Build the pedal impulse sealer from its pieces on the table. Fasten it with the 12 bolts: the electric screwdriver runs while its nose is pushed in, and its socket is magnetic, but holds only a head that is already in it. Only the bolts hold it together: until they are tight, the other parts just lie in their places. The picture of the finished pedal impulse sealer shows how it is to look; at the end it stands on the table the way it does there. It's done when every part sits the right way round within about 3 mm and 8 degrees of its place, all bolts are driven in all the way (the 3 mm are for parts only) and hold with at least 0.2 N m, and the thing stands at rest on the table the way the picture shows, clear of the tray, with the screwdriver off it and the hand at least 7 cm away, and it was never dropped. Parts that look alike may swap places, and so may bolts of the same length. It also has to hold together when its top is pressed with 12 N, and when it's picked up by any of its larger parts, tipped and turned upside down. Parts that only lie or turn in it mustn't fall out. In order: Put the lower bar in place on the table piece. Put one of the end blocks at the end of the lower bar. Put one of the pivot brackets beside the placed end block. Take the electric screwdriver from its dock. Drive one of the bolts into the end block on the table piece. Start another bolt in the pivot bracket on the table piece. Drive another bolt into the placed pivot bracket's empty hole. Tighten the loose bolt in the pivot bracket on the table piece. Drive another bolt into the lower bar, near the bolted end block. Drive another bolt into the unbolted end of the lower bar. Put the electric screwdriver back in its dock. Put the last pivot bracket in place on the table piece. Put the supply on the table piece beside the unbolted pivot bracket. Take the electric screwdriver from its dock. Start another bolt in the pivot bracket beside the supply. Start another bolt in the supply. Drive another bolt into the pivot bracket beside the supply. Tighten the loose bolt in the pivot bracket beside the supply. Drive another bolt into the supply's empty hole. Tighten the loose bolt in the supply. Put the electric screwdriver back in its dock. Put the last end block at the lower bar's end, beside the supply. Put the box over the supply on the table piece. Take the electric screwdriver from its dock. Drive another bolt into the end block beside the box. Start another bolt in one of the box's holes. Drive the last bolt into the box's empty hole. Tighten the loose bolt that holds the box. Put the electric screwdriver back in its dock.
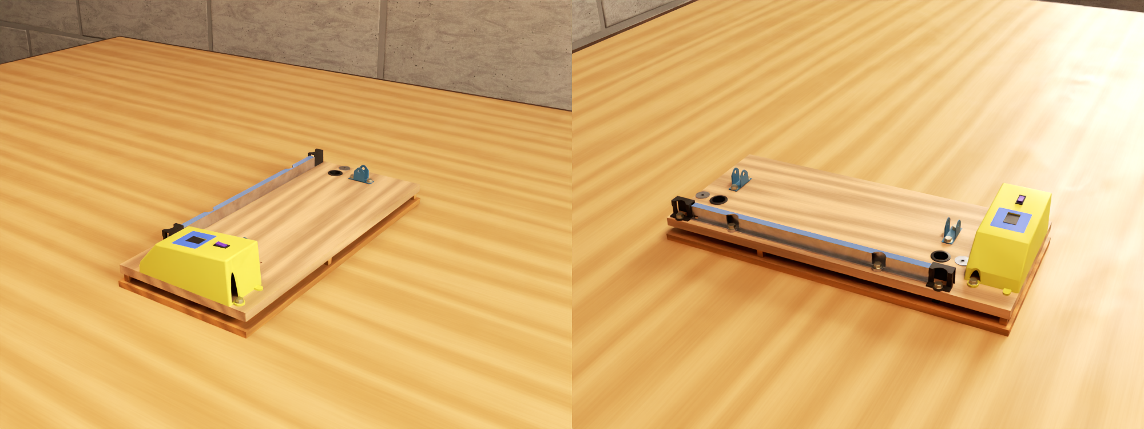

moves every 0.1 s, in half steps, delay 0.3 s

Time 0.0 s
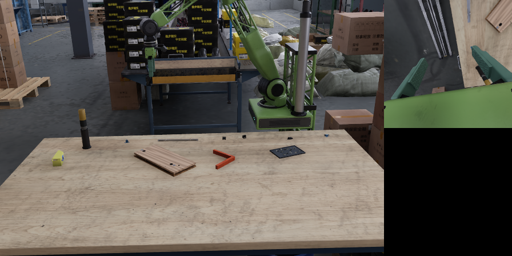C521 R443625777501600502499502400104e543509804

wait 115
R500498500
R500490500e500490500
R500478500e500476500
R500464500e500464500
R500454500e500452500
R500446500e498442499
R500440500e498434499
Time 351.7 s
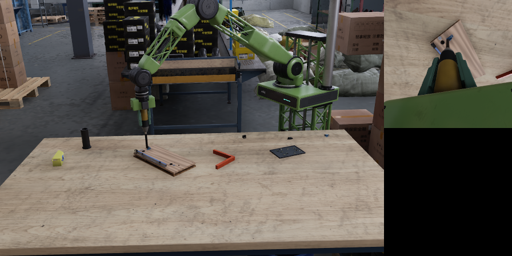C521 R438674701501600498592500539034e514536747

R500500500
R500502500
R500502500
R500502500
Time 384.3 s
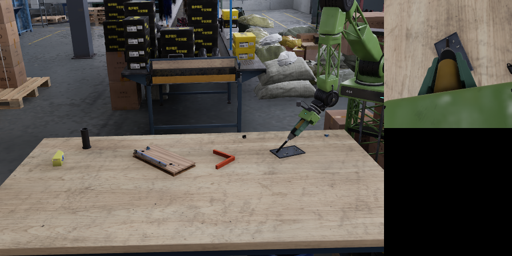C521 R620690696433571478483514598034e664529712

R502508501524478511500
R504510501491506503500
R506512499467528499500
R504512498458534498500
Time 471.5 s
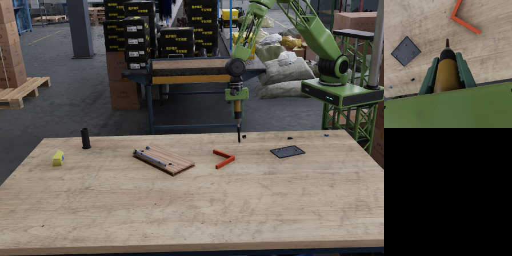C521 R547667702504599483401506512034e603510750

R419488491519522501500
R431490492514516500500
R444490493509510501500
R460490495506506502500
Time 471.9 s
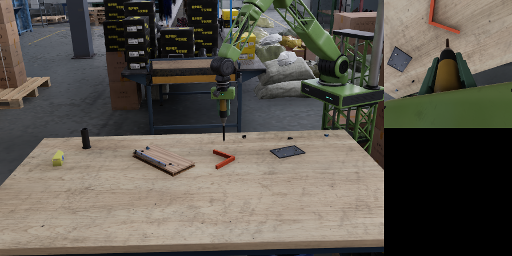C521 R529664700502600499404502529034e597519745

R472492498504504501500
R487496498
hold
hold
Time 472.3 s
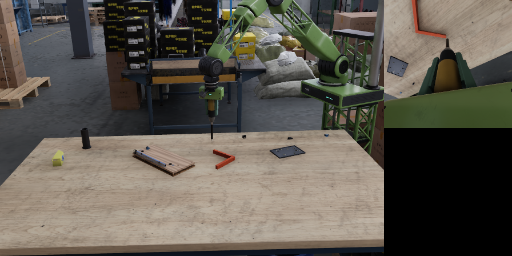C521 R520662699502600504406500535034e593524744

R500498500
hold
B501500500
B507497501
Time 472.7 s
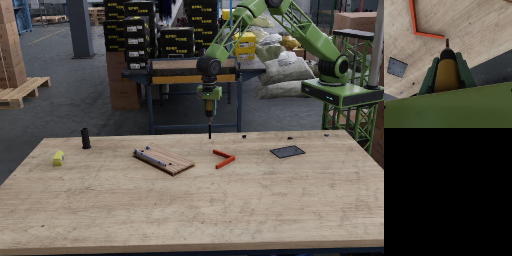C521 R519662699502600505406500535034e592524744

B515493502
B525490503
B535486503
B543482504
B549480505
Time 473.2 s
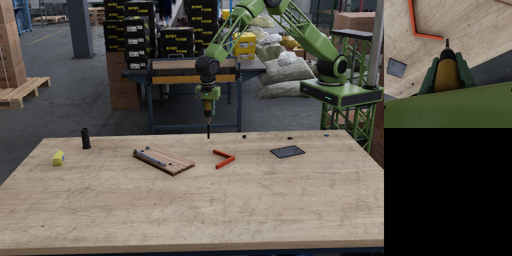C521 R513662698502600505406500535034e586524743

B554477506
B557475507
B560474507
B561473507
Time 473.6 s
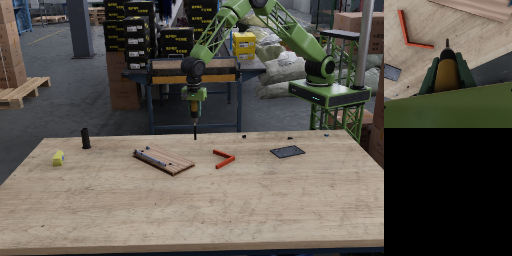C521 R492662695502600505406500533034e565524741

B560473507
B557474506
B553476506
B548478505
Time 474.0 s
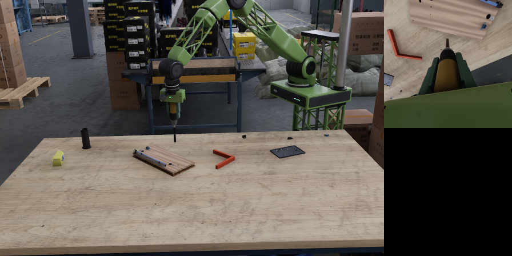C521 R465662692502600505405500531034e537524739

B542480505
B534484504
B526488503
B517492502
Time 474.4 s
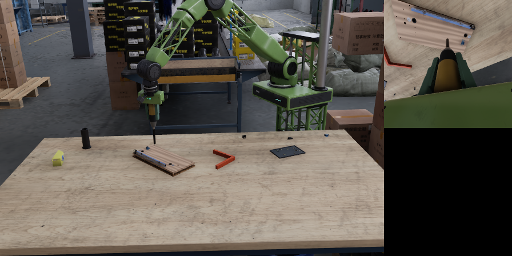C521 R443662689502600505404500530034e514524737

B507496501
hold
hold
hold
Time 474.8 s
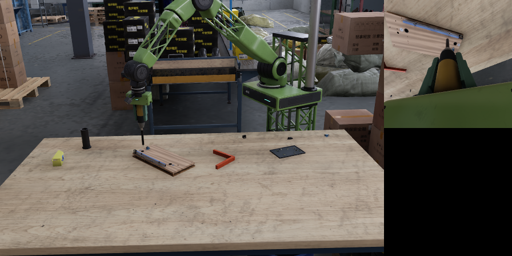C521 R435662687502600505404500529034e506524736

hold
hold
hold
hold
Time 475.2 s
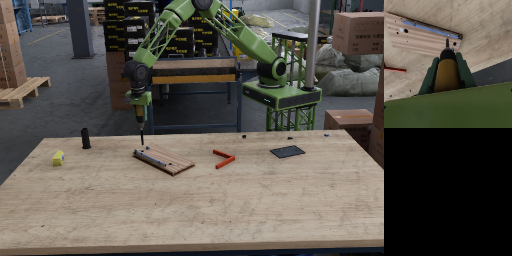C521 R436662687501600505404500529034e506524736

hold
hold
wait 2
R503508499
R504520501
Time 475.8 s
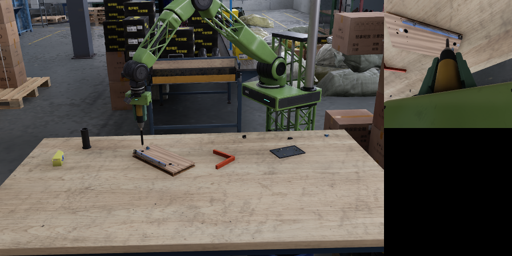C521 R436662687501600505404500529034e506524736

R504526501
R504524501
R504516501
hold
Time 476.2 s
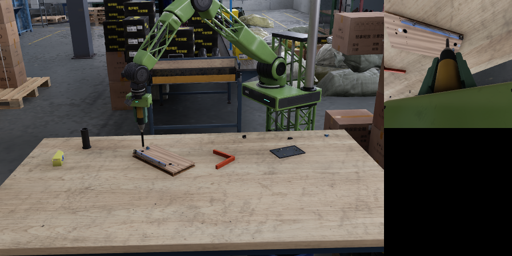C521 R436667687501600505404500529034e505526735

hold
hold
hold
hold
hold
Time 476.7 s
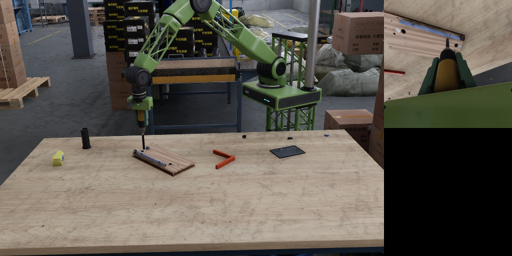C521 R437668687501600505404500529034e505527735

hold
hold
hold
hold
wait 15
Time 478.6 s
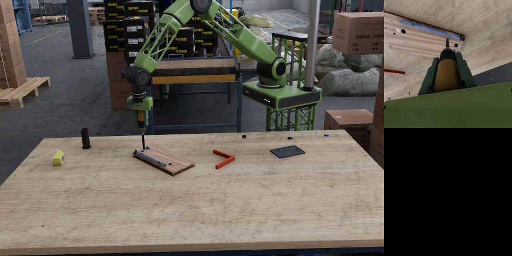C521 R437668687501600505404500529034e505527735

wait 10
R498500499
R494504498
R488506497
R485508494
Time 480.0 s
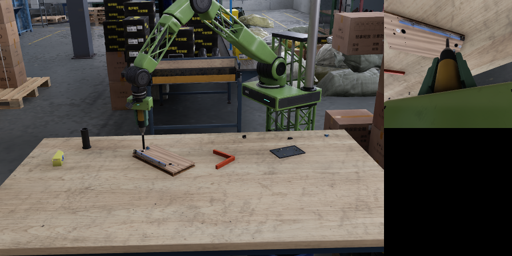C521 R437668687501600505404500529034e505527735

R485510494
R486512495
R494510498
R499506502
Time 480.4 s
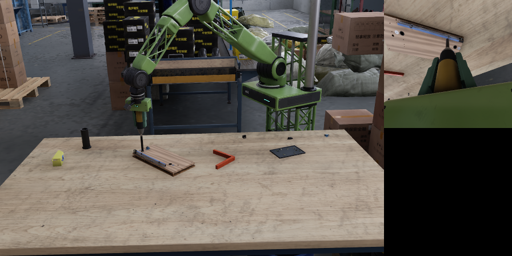C521 R434670686502600505404500529034e503530734

R501502503
R502500501
hold
hold
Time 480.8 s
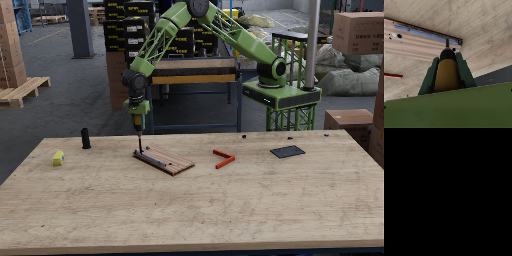C521 R433673686501600505404500529034e502532734

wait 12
R500500500
R498502499
hold
R500502500
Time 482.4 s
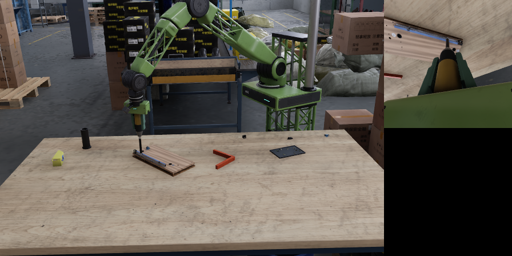C521 R433673686501600505404500529034e502532733

R500502500
R500502500
R500500500
R500500500
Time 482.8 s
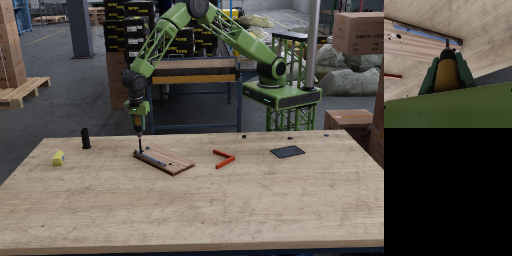C521 R433674686502600505404500529034e501532733

R500502500
R500502500
R498500499
R498500499
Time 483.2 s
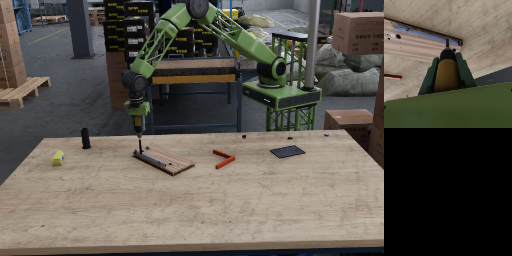C521 R433674686502600505404500529034e501533733

R500502500
hold
R500498500
hold
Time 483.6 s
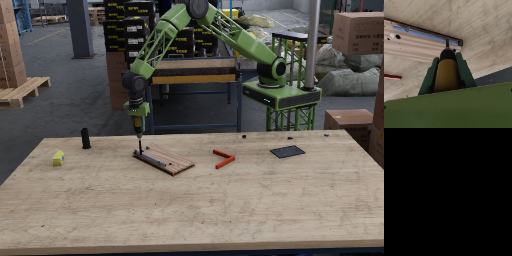C521 R433675686502600505404500529034e501533733

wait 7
R499500502
hold
R497500501
R499500497500500500500
hold
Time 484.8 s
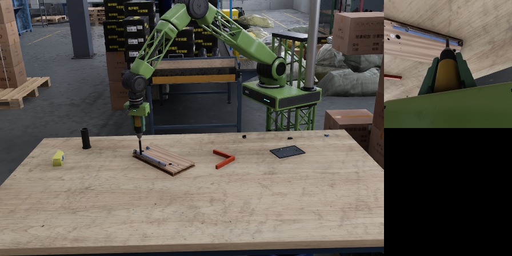C521 R433675686502600505404500529034e501533733

R504500498
R504500501
hold
R499500504
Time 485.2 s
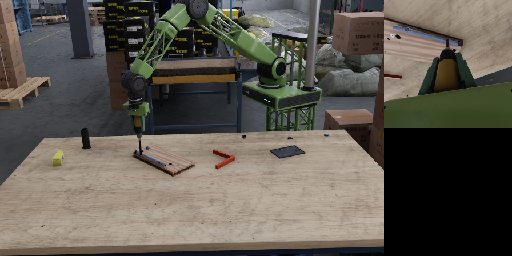C521 R433675686502600505404500529034e501533733

hold
R496500502
R496500499
R497500498
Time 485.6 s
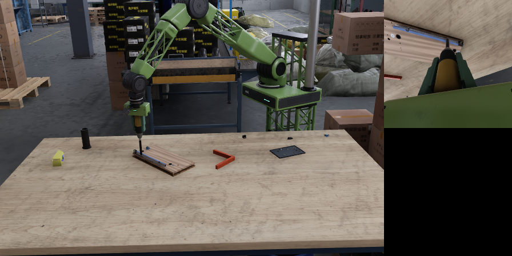C521 R433675686502600504404500529034e501533733

R499498497
hold
R501500498
hold
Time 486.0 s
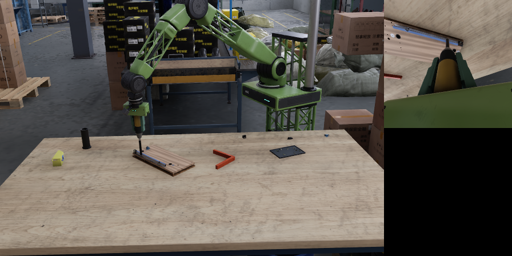C521 R433675686503600505404501529034e500533733

R500500500
hold
R499502502
R497504501
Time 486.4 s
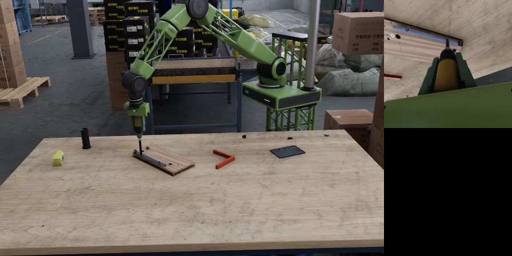C521 R433675686502600505404500529034e501533733

R498506499
hold
R500506500
R500506500
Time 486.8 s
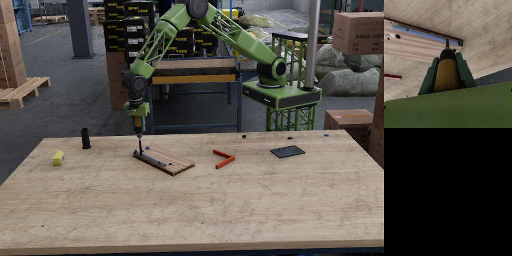C521 R433675686502600505404501529034e500534733

hold
R499506497
hold
R500508500
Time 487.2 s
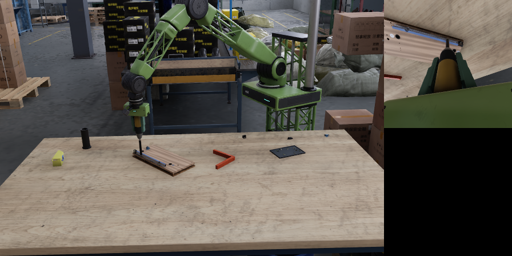C521 R433675686502600505404501529034e500534733

hold
hold
hold
R500508500
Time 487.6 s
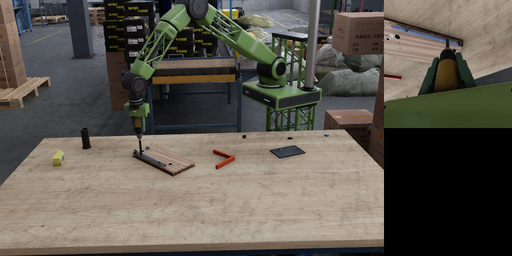C521 R433676686502600505404500529034e500534733

hold
hold
hold
hold
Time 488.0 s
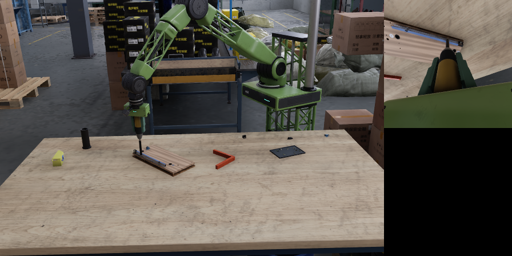C521 R433676686502600505404500529034e500534733

hold
R500508500
hold
hold
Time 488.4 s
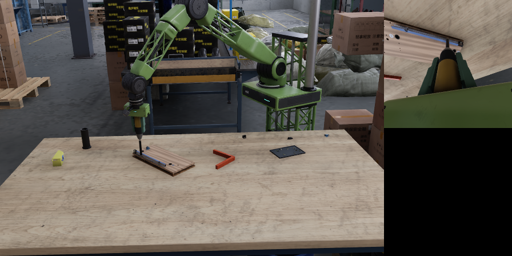C521 R433676686502600505404500529034e500534733

R500508500
hold
R501508498
hold
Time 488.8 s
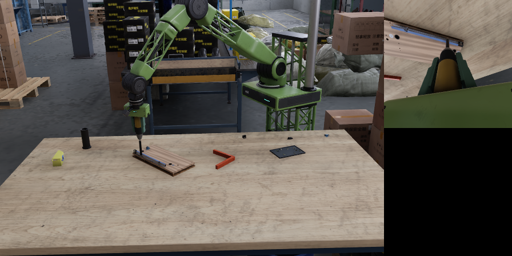C521 R433676686502600505404500529034e500534733

R500508500
hold
hold
R498508499
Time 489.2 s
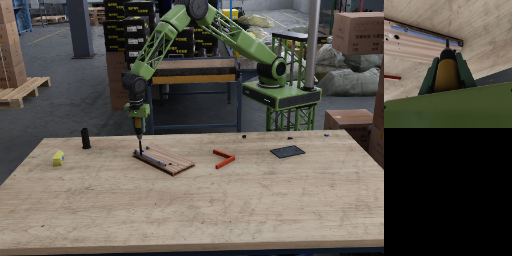C521 R433677686502600505404500529034e500534732

hold
hold
hold
hold
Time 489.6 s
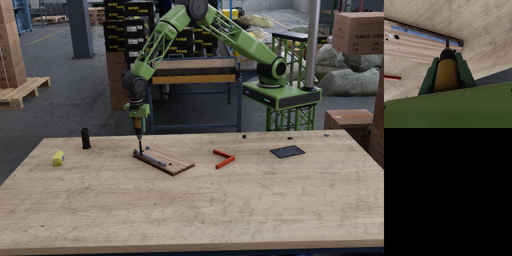C521 R433677686502600505404501528034e500534733

hold
hold
hold
R498502499
